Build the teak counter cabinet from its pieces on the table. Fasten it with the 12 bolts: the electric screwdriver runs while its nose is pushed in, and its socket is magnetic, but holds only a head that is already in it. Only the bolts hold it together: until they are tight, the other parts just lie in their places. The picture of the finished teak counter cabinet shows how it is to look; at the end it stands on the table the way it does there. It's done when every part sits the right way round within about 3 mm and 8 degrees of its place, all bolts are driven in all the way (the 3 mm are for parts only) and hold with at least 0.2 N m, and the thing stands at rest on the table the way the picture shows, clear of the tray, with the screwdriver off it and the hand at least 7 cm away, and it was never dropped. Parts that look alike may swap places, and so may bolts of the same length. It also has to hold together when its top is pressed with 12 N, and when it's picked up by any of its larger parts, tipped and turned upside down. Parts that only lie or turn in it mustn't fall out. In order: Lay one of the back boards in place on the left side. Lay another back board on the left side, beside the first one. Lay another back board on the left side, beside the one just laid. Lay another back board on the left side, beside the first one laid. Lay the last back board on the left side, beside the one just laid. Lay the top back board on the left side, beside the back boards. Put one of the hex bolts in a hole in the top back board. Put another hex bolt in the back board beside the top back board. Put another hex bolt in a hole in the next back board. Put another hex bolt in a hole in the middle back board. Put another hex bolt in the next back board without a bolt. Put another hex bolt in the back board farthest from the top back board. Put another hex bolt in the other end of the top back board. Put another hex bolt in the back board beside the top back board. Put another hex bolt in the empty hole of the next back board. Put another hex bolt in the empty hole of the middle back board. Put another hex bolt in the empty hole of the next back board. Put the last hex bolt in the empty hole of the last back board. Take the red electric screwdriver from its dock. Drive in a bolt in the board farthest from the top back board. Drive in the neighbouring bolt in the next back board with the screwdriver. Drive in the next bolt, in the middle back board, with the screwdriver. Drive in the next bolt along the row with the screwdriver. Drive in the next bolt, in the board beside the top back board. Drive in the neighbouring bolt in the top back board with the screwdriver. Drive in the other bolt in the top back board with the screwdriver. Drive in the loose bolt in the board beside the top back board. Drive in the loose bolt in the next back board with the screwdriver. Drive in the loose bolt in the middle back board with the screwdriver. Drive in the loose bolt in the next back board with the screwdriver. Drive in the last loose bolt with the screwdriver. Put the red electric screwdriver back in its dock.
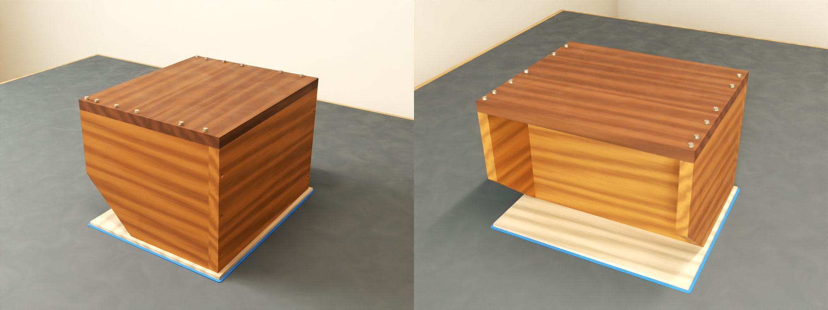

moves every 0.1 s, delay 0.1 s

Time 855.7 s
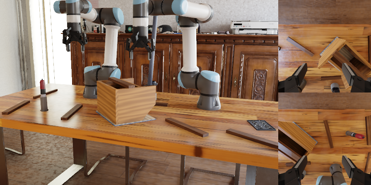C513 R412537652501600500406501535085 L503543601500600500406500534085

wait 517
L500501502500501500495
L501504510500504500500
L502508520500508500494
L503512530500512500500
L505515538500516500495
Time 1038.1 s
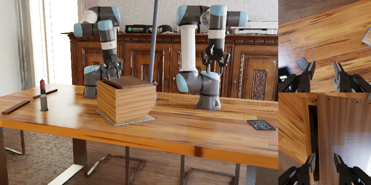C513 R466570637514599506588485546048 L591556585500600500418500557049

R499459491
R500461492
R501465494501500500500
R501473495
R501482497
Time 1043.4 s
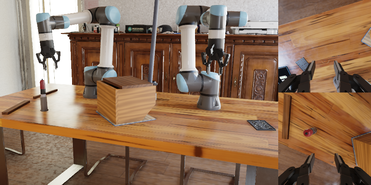C513 R371562658508600502599492515052 L591556585500600500418500557049

R449514514500505502500
R451516514500505503500
R453517514500505503500
R453519515500505502500
R453523515500505502500
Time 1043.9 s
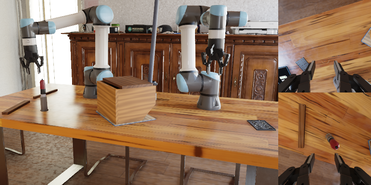C513 R343570666505600501600495505052 L591556585500600500418500557049

R454526514500505503500
R454530514500505503500
R458529513500505503500
R462528512499505503500
R469522508499504502500
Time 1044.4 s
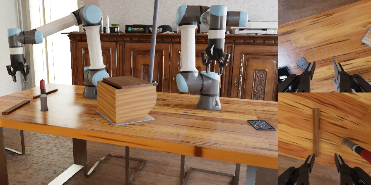C513 R318584674502600501600498496052 L591556585500600500418500557049

R479515505500503502500
R488508502
R496503500
hold
hold
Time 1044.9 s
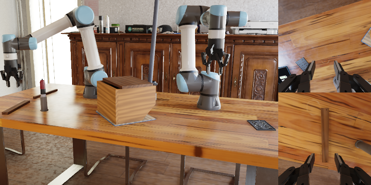C513 R308592677500600500600500491052 L591556585500600500418500557049

hold
hold
R500500500
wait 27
R500502500
R500510501
R500521503500500500503
